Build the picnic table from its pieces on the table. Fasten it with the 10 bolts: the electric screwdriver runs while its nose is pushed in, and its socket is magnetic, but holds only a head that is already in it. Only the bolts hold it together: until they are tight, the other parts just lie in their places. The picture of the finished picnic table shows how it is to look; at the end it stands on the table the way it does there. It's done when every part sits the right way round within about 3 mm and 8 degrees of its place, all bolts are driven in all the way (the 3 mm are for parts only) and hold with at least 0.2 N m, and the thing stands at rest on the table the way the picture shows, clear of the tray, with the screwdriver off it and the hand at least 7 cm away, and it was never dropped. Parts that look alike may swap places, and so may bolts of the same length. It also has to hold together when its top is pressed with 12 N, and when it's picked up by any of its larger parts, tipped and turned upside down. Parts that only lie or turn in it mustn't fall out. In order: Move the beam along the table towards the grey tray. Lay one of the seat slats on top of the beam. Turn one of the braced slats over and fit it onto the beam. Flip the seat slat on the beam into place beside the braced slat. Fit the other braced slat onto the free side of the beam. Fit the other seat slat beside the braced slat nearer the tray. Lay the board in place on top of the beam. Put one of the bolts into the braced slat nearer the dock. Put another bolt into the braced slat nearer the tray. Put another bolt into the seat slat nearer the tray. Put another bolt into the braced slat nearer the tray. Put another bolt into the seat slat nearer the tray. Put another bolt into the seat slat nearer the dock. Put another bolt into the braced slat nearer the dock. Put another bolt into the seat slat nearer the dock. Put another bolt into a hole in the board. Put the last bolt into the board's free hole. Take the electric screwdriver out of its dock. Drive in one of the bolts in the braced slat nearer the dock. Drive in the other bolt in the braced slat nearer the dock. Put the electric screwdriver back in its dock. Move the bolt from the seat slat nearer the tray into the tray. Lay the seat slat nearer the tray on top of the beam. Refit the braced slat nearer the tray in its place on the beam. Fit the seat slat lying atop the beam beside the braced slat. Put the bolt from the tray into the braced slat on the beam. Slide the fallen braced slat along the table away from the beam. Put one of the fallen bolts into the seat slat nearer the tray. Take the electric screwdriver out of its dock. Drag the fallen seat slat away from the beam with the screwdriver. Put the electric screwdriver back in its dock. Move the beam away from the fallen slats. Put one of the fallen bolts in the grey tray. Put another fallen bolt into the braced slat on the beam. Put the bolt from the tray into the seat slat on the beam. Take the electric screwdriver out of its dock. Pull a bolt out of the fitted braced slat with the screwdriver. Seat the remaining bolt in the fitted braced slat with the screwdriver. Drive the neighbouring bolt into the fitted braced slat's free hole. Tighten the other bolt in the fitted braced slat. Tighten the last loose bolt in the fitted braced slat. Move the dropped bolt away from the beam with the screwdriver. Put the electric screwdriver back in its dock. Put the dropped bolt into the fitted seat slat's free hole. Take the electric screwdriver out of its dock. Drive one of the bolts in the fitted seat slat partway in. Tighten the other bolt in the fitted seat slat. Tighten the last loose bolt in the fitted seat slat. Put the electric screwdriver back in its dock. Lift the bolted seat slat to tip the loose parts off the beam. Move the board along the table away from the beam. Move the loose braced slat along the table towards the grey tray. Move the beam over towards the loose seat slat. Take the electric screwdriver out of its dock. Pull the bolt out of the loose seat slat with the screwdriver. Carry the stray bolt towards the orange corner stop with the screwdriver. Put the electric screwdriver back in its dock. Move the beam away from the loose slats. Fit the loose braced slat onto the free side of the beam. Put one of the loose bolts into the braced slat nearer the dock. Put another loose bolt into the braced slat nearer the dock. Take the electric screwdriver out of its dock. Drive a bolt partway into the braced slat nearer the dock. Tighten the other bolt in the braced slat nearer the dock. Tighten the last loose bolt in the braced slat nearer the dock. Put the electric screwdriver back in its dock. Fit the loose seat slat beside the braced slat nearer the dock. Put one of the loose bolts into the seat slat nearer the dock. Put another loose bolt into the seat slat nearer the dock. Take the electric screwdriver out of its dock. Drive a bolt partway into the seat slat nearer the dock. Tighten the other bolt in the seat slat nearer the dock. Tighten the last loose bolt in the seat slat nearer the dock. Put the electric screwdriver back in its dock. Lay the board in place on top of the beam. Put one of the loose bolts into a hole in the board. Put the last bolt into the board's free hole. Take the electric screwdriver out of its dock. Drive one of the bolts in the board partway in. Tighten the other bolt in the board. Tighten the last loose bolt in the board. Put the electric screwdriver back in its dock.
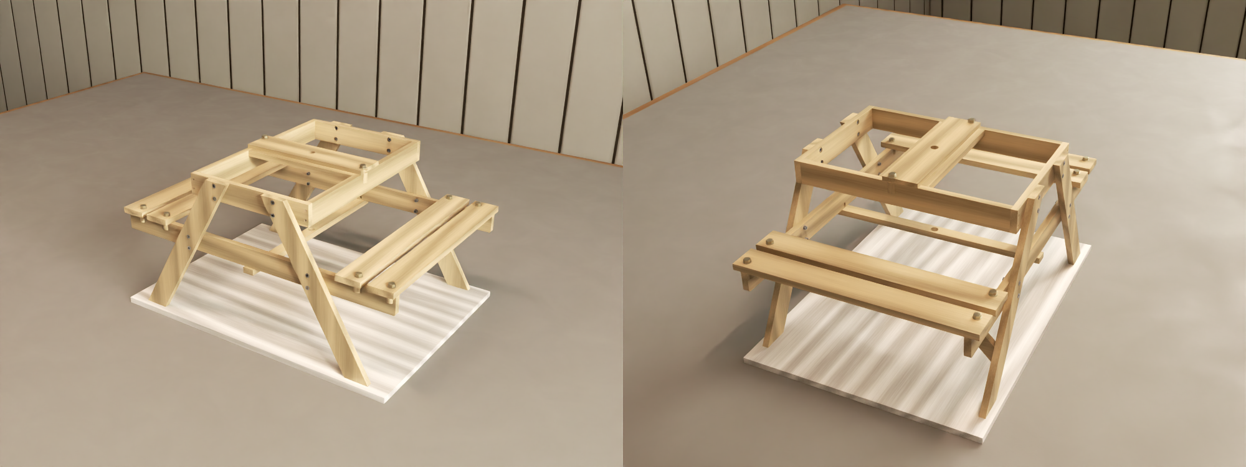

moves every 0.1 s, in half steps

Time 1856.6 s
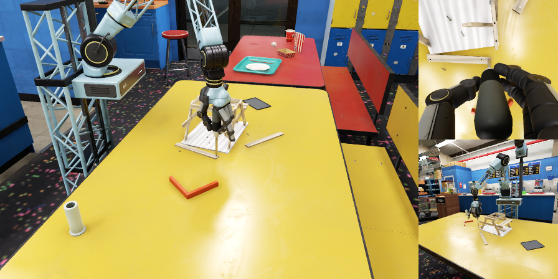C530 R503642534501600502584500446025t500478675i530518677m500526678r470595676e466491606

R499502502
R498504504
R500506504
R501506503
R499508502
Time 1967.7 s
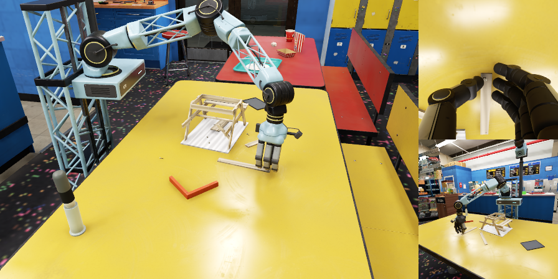C530 R555669511496600496461495408016t500479676i530518678m500519678r470519678e501550601

hold
hold
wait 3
R499496502t500496500i500504500m500504500r500504500
R499494502t500493500i500507500m500507500r500507500
R497486501
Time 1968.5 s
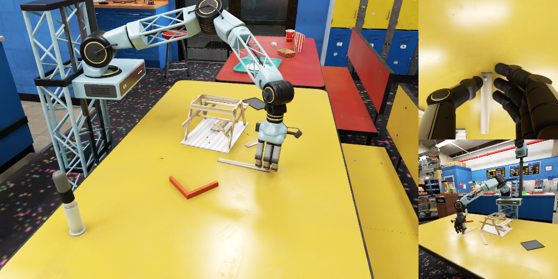C530 R555669511496600496461495408019t500478676i530520678m500521678r470520678e500549601

R496480500
R495476502e498488508
R494476503
R495480502
R496486500
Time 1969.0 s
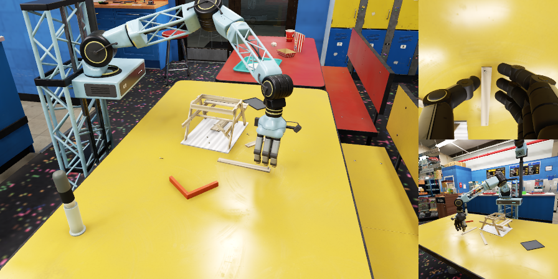C530 R553663512496600496461495408030t500473676i530525678m500526678r470525678e499546603

R497492501
hold
hold
hold
hold
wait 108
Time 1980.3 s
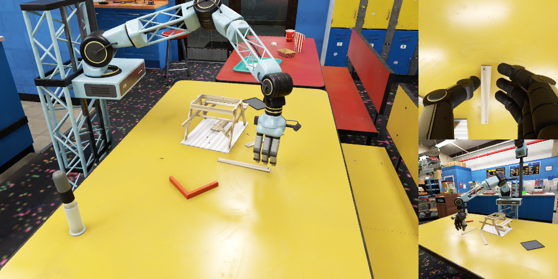C530 R553662512496600496461495408030t500473676i530525678m500526678r470525678e499545603

B493500500
B478500500
B463500501
R496494503 B455500502
R503500504500498500500 B455500502
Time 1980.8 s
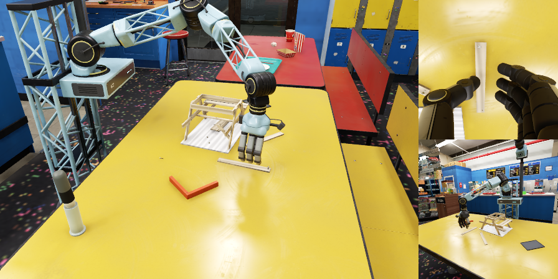C530 R537662514496600496461495408030t500473676i530525678m500526678r470525678e486545605

B462500502
B476500501
R501500498
R502502496
hold
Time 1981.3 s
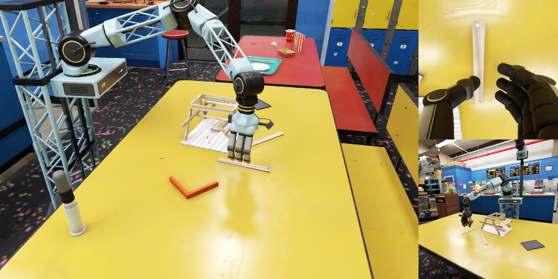C530 R529662516496600496462495407030t500473676i530525678m500526678r470525678e475545607

R496498495500502500500
hold
hold
hold
R501500503
hold
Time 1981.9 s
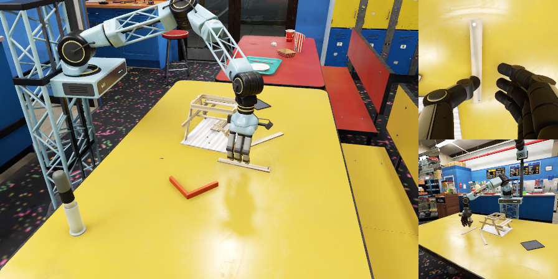C530 R529662515496600496461495408030t500473676i530525678m500526678r470525678e475545607

hold
hold
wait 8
Rt500498500i500502500m500501500r500502500
R497494505502500496500t500495500i500505500m500505500r500505500
R494488511502500492500t500491500i500509500m500508500r500508500
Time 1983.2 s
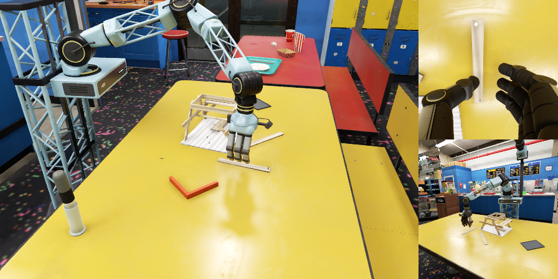C530 R529662516497600497461496408033t500471676i530527678m500527678r470527678e475544607

R490478519504498484500t500489500i500511500m500511500r500510500
R487472529506498476500t500488500i500512500m500511500r500511500
R483462536506500472500t500488500i500511500m500512500r500512500
R480458542507502470500t500488500i500511500m500512500r500512500
R484458543504502471500t500488500i500512500m500512500r500512500e453412511
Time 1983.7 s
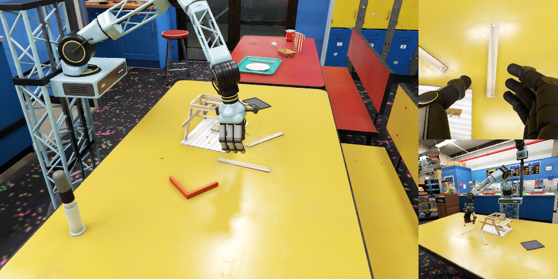C530 R526653524519598501462508408065t500455676i530543678m500543678r470543678e466524609

R485458542502504471500t500487500i500512500m500512500r500512500
R487460545501506473500t500487500i500512500m500512500r500512500
R486460547502508476500t500487500i500512500m500512500r500512500
R484460546500510479500t500487500i500512500m500511500r500512500e452438526
R483462548496512482500t500488500i500512500m500511500r500512500
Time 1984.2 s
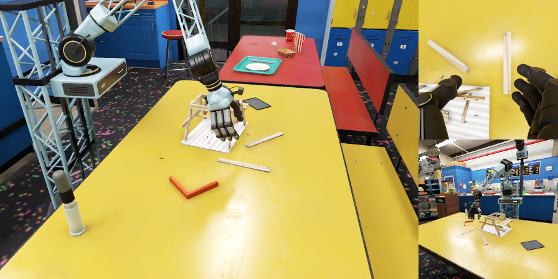C530 R522641537544590499459519411104t500436676i530563678m500563678r470563679e453503614

R483464550496512486500t500487500i500511500m500511500r500511500
R483466550497514489500t500488500i500511500m500512500r500511500
R483468548496514491500t500488500i500511500m500512500r500511500
R484470551496514495500i500511500m500511500r500511500
R486474552497512501500t500487499i500511499m500511499r500511499e458470548
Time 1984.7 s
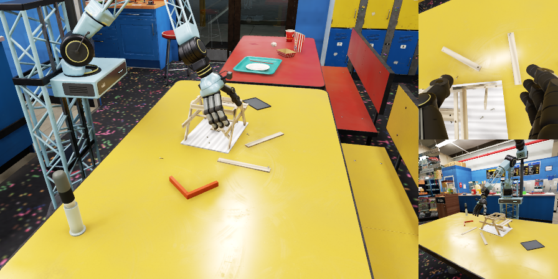C530 R517632551550586489449519416138t500420676i530581678m500581679r470581679e439490624

R488476552497510505500t500489500i500509500m500509500r500510500
R487478554497510510500t500493500i500506500m500506500r500506500
R485478553500508513500t500496500
R484482555500504516500e474494557
R486486556501500519500
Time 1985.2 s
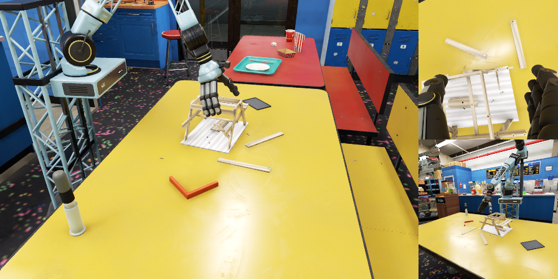C530 R513627565540590485442512419152t500410676i530589678m500589678r470589678e429485637

R484492555503496524500
R483494552505492528500
R486496552507488529500
R486498552507486529500
R487500550508482532500e516530534
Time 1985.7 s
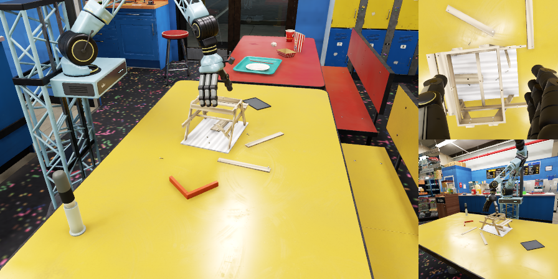C530 R508625580518598493448503414152t500409676i530589678m500589678r470589678e429490651

R488502548509478530500
R490508540509480525500
R493512530508484520500
R497514519506490514500
R499510511502494508500
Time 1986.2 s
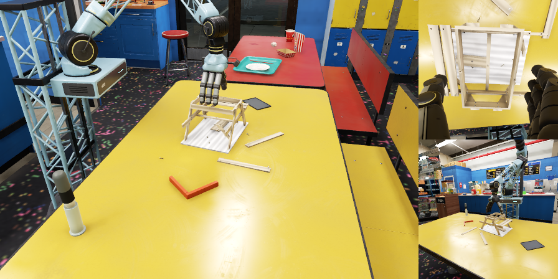C530 R506627589501600499460500408152t500409676i530589678m500589678r470589678e433495654

R496506503
hold
hold
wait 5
R500502500
R503508499
